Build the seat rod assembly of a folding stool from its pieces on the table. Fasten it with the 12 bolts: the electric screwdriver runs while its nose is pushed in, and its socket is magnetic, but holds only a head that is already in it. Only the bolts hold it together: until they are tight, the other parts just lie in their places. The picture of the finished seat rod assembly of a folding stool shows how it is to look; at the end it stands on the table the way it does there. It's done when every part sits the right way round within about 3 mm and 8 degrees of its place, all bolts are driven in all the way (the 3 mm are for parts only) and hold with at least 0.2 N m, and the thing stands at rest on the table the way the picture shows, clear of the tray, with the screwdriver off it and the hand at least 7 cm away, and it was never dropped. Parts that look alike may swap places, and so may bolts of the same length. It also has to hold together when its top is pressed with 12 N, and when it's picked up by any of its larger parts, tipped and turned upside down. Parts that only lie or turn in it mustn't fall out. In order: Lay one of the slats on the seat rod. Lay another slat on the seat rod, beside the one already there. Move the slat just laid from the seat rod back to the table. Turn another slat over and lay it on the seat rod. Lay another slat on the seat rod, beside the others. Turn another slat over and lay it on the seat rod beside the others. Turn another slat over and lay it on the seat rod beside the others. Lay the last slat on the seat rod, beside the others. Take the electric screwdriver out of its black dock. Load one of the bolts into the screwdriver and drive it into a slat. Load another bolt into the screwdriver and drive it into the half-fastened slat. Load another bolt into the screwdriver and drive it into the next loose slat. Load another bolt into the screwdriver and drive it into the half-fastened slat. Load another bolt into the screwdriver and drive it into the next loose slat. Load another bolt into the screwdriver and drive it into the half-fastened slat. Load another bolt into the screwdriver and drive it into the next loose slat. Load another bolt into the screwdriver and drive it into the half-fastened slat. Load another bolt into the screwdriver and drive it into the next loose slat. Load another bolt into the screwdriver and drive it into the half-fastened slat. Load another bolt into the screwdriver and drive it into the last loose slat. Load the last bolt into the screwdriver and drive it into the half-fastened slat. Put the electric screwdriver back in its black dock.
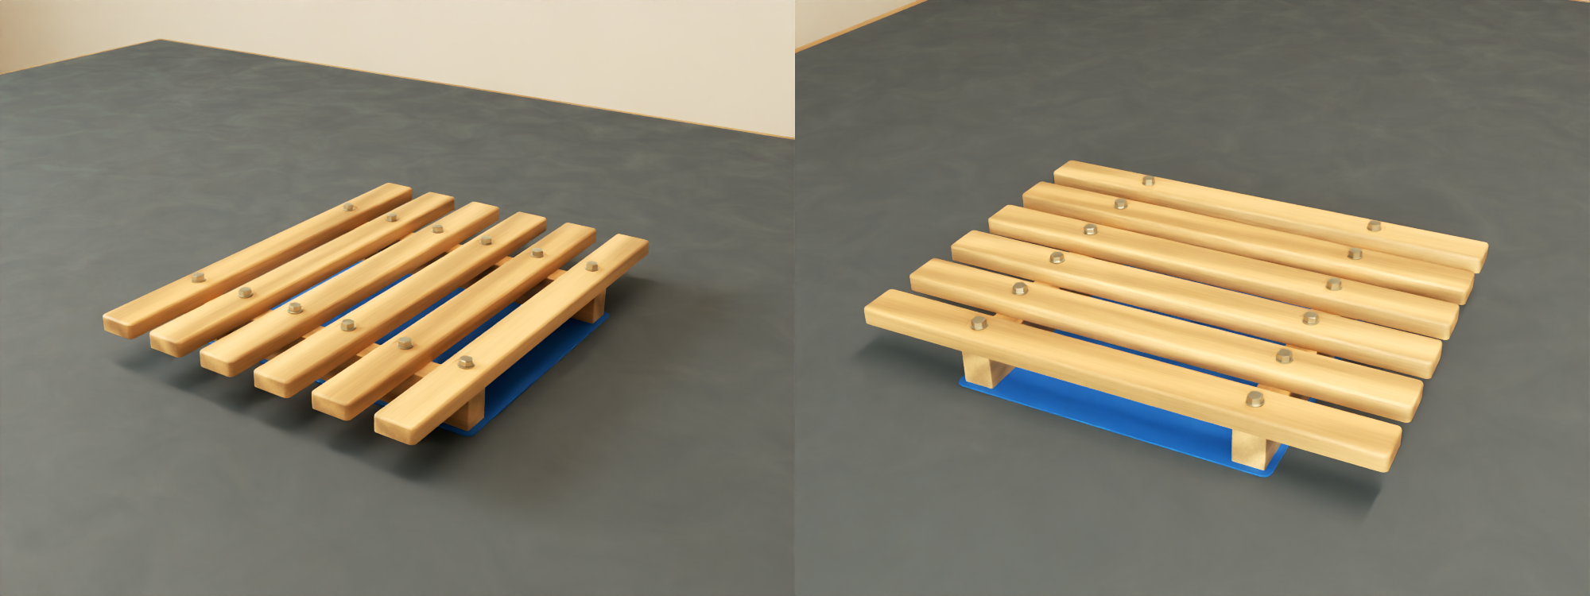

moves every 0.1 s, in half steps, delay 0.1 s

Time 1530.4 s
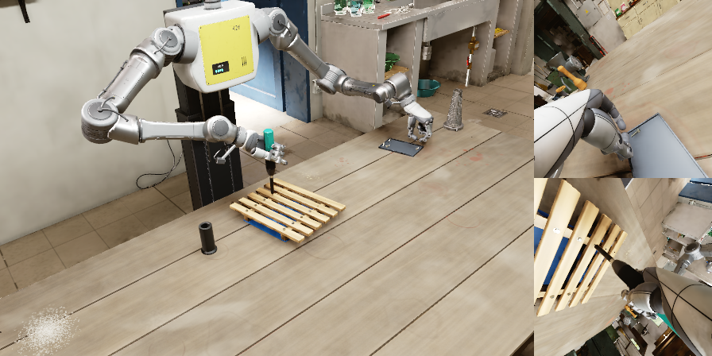C530 R502672576584532457525548584000t525583620i525578591m506549578r488546576e369626569 L635708671499600501423499564000t518461622i519438624m507453580r489457571e557669752

hold
hold
R497506501
hold
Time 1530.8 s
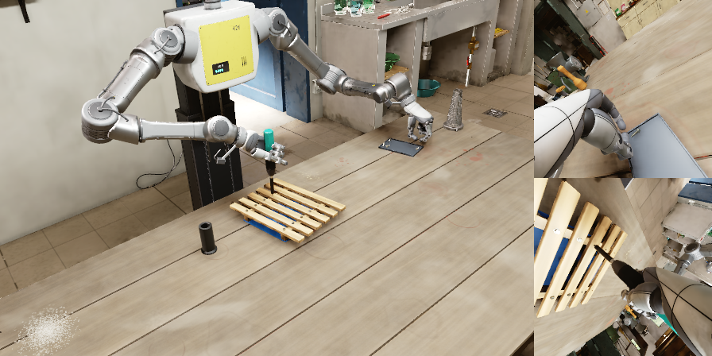C530 R502672576584533457525547584000t525583620i525578591m506549578r488546576e369625569 L635708671499600501423498564000t518461622i519438624m507453580r489457571e557669752

R496506500
hold
R497506501498500499500
R497506501
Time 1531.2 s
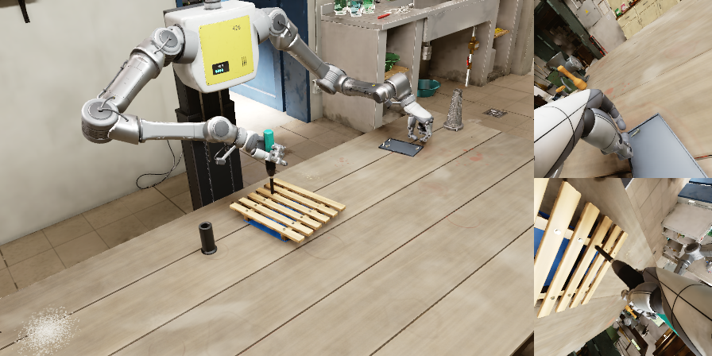C530 R502673576584533457525547584000t525583620i525578591m506549578r488546576e369625569 L635708671499600501423499564000t518461622i519438624m507453580r489457571e557669752

hold
hold
hold
hold
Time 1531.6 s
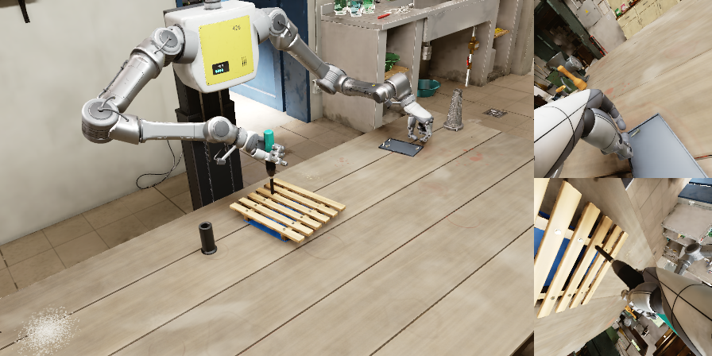C530 R502673576584533457525548584000t525583620i525578591m506549578r488546576e369625569 L635708671499600501423498564000t518461622i519438624m507453580r489457571e557669752

R496506500
hold
hold
R496506500
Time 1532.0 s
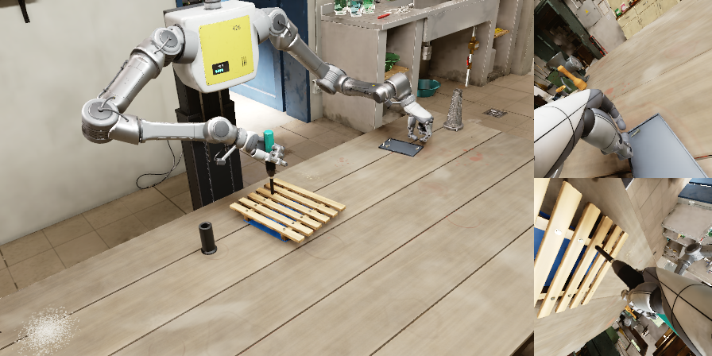C530 R502673576584533457525548584000t525583620i525578591m506549578r488546576e369626569 L635708671499600501423499564000t518461622i519438624m507453580r489457571e557669752

hold
R497506501
R497506501
hold
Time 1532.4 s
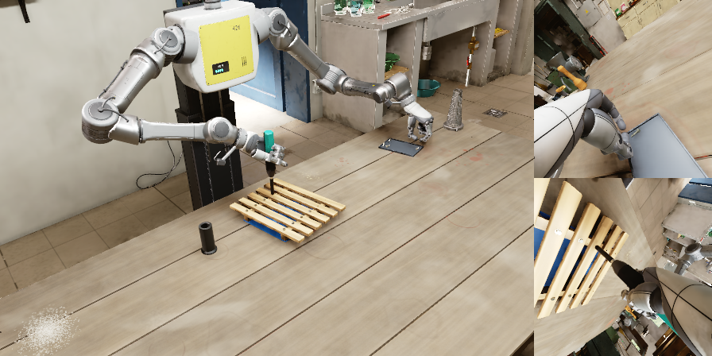C530 R502673576584533457525548584000t525583620i525578591m506549578r488546576e369626569 L635708671499600501423499564000t518461622i519438624m507453580r489457571e557669752

R496506500
R496508500
hold
hold
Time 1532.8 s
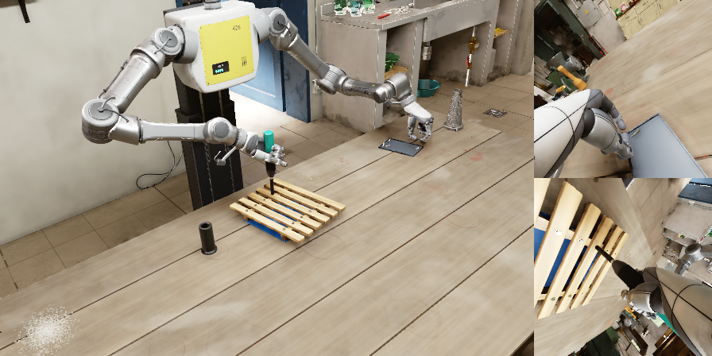C530 R502673576584533457525548584000t525583620i525578591m506549578r488546576e369626569 L635708671499600501423499564000t518461622i519438624m507453580r489457571e557669752

hold
R496508500
hold
R496508500
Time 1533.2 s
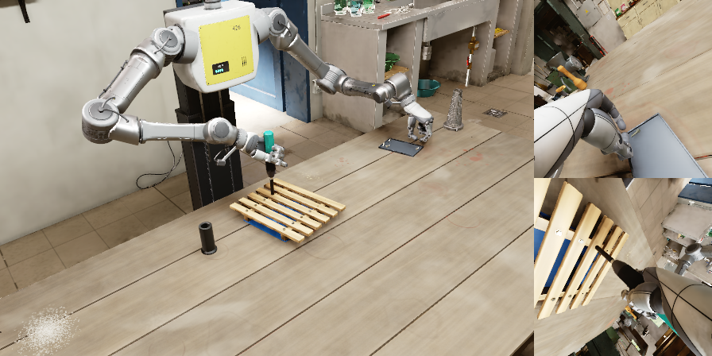C530 R502674576584533457525548585000t525583620i525578591m506549578r488546576e369626569 L635708671499600501423498564000t518461622i519438624m507453580r489457571e557669752

L497508493500496500500
R498508499 L494520487500492500500
L494524487500492500500
L495522492500494500500
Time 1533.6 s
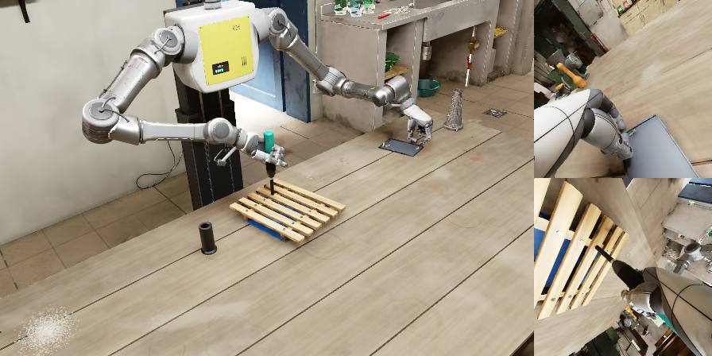C530 R502674576584533457525548585000t525583620i525578591m506549578r488546576e369626569 L635710670499600501421498562000t518461622i519438624m507453580r489457571e556670750

L497516498
L497508501
L493506503
R496506500 L491504503
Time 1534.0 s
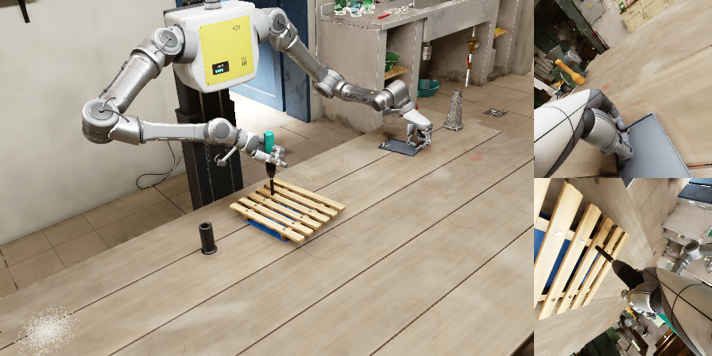C530 R502674576584533457524547585000t525583620i525578591m506549578r488546576e369626569 L634714669498600501420498560000t518461622i519438624m507453580r489457571e554672748

L490500505
L490500505i499500500
L492500505
L492500505
